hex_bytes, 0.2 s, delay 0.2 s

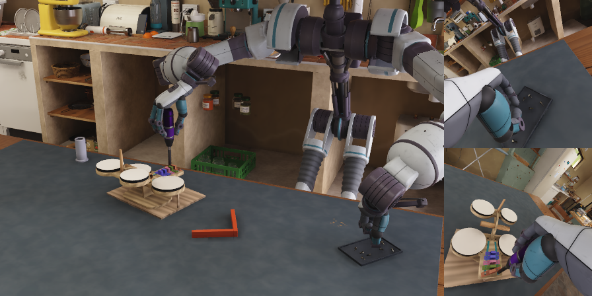R -174 583 1639, -5 100 2, -94 -4 -35, 24, tips 21 36 153, 33 79 154, 9 82 154. L 415 758 1229, 4 100 3, -3 3 -100, 0, tips 24 -45 133, 27 -72 136, 9 -54 93. Base. Camera 1547, 0 37 93, 100 0 0

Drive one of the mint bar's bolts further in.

7F77FB8007FB81D642ECB800800800800800800800800800800800800800800800FFF800800800800800800800800800800800800
